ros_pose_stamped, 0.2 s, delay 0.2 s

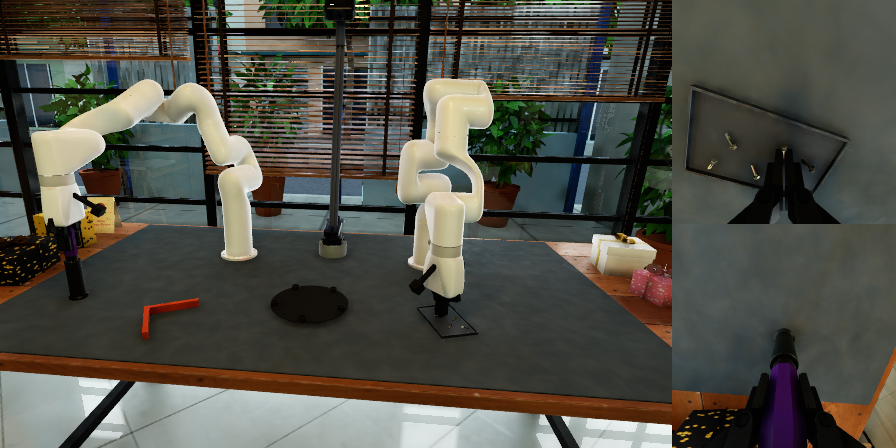R 431 -665 167, 0 0 -100, 100 10 0, 30. L 417 326 28, -2 3 -100, -78 -62 -1, 2. Camera 1378 136 528, -95 -9 -29, -10 100 2
right_pose: {position: {x: 0.4306, y: -0.6652, z: 0.1675}, orientation: {x: -0.671, y: -0.741, z: -0.001, w: 0.001}}
right_gripper: {position: 0.0296}
left_pose: {position: {x: 0.4171, y: 0.3262, z: 0.0285}, orientation: {x: -0.900, y: 0.436, z: 0.014, w: 0.010}}
left_gripper: {position: 0.0017}

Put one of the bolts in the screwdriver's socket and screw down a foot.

right_pose: {position: {x: 0.4303, y: -0.6654, z: 0.2047}, orientation: {x: -0.671, y: -0.741, z: -0.001, w: 0.000}}
right_gripper: {position: 0.0004}
left_pose: {position: {x: 0.4186, y: 0.3120, z: 0.0591}, orientation: {x: -0.888, y: 0.459, z: 0.017, w: -0.018}}
left_gripper: {position: 0.0000}
